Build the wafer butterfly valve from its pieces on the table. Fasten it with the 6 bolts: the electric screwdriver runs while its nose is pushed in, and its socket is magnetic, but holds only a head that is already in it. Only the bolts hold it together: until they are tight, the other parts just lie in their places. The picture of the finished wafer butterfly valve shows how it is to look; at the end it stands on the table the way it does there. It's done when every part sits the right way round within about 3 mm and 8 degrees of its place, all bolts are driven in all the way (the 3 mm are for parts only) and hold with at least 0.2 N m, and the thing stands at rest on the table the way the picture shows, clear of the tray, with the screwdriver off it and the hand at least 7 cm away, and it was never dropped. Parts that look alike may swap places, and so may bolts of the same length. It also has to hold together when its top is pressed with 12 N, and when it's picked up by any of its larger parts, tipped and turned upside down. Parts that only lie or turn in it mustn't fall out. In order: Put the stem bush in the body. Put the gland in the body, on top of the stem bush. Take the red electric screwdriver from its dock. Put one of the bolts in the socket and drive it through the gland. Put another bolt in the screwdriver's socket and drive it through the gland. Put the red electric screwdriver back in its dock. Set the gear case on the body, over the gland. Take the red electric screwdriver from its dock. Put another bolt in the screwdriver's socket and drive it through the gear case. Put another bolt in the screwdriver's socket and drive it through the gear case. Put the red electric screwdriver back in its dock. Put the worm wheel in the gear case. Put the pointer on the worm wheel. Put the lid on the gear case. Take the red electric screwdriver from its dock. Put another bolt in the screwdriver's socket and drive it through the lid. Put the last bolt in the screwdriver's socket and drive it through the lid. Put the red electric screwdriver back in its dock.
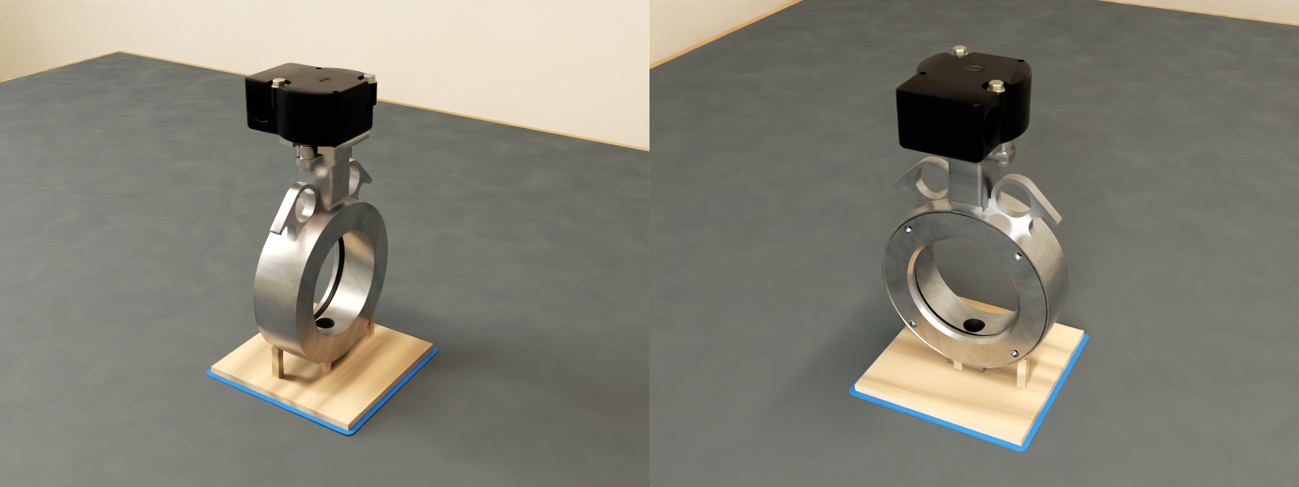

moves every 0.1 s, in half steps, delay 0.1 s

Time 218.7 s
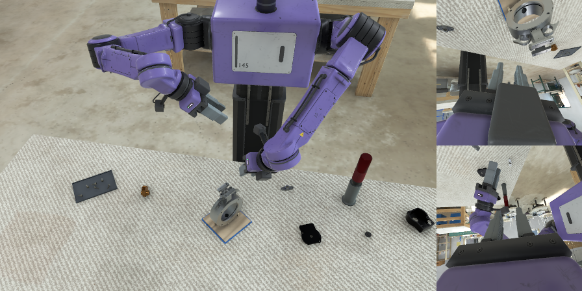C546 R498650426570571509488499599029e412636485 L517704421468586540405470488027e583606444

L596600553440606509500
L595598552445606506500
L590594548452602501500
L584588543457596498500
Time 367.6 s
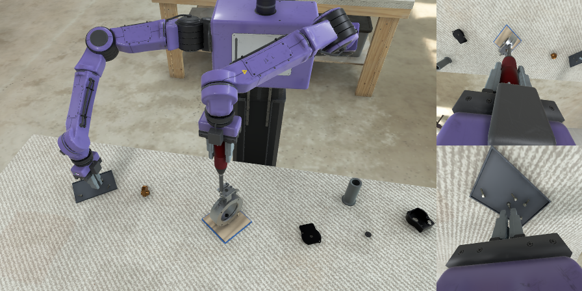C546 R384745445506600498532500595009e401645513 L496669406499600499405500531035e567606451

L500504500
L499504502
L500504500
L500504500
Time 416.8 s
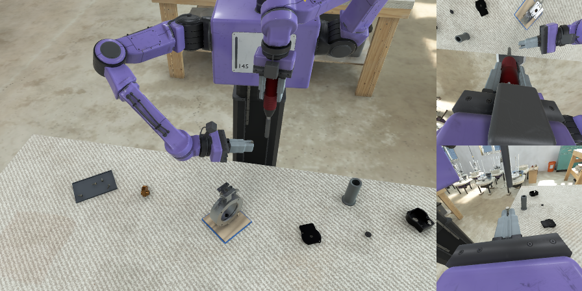C546 R521691436597518513514498401002e415638479 L530644436500600498405500531035e604578475

R556492506
R540496505
hold
R511498502500500500500
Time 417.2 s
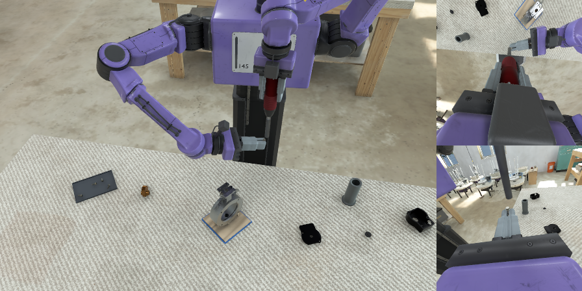C546 R530690437598517513513500401002e418638475 L530644436500600498405500531035e604578475

hold
hold
hold
R500500500
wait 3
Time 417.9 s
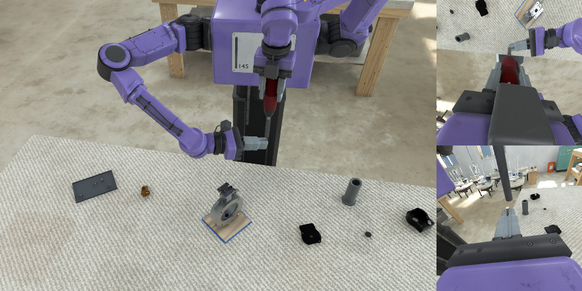C546 R531690437598517513513500401002e419638474 L530644436500600498405500531035e604578475

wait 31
L500502503e504510495
L500506506
L502512510e512516486
L502516510
L502514510
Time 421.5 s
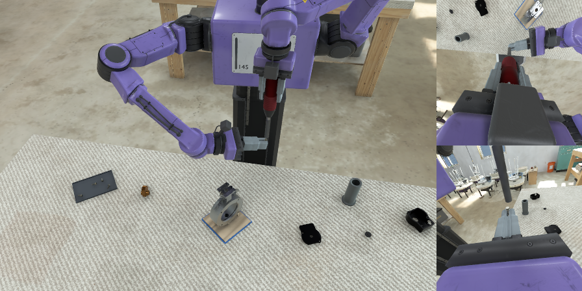C546 R531690437598517513513500401002e419639475 L530645436500600498405500531035e604579474

L502512507
hold
hold
hold
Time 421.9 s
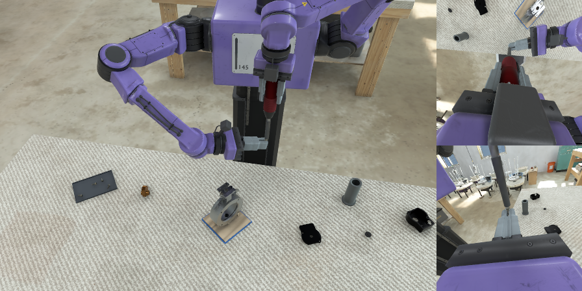C546 R531690437598517513513500401002e419639475 L530647437500600498405500531035e606580473

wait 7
L500498500
L497500500
L497502500
R500498500 L497504500
L499504502
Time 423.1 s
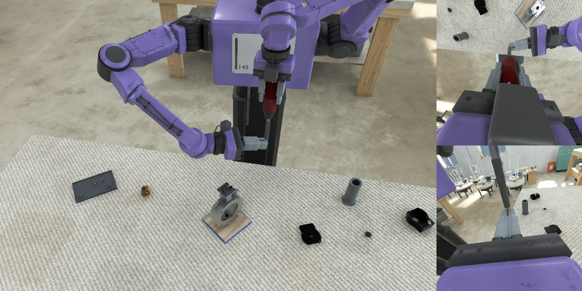C546 R531690437598517513513500401002e419639475 L530648437500600498405500531035e605580473

L499506502
hold
L500506500
L500496500
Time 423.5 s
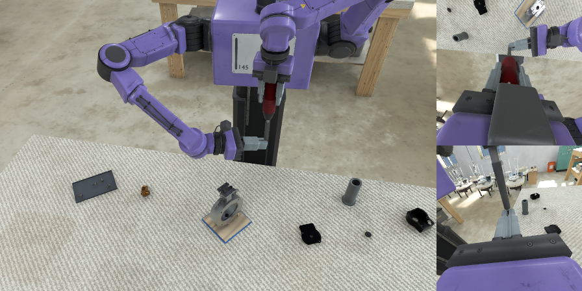C546 R531690437598517513513500401002e419639475 L530649437500600498405501531035e605580472

hold
hold
hold
hold
hold
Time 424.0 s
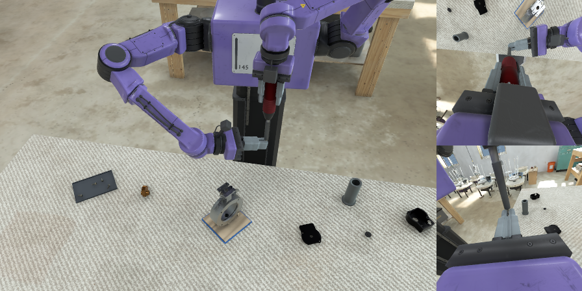C546 R531689437598517513513500401002e419639475 L530648437500600498405501531035e605580473

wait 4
L500500500500504500500
L501502498502514501500
L501502498502526501500
L501502498502540501500
L503500500500548500500
